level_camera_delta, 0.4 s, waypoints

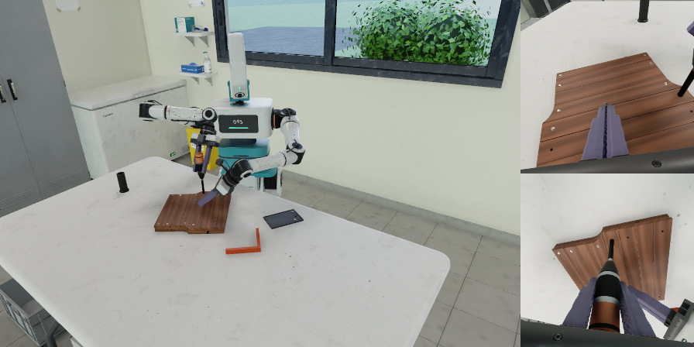R -310 715 1536, -21 84 -50, 92 0 -39, 36. L -289 803 1391, -75 65 11, 15 1 99, 2. Base. Camera 875, -2 44 90, 100 4 0

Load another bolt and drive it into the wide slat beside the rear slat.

R500503500500500500464 L493525501501499502498 B500500500
